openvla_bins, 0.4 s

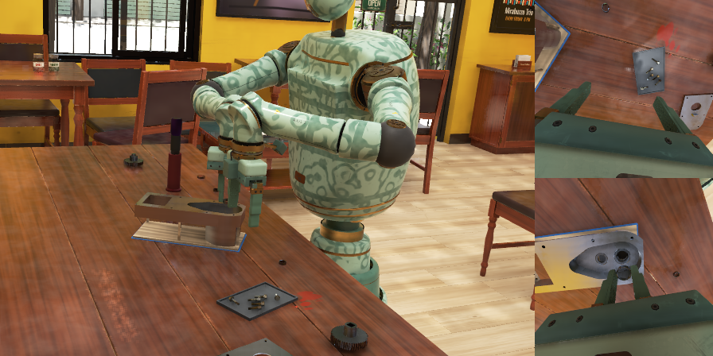R -95 47 1711, -8 96 29, 100 8 0, 25. L -52 70 1469, -8 95 29, 40 30 -87, 110. Base. Camera 1423, 8 -95 -29

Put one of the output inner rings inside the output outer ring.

128 130 129 128 128 128 37 128 128 128 128 128 128 255 128 128 128
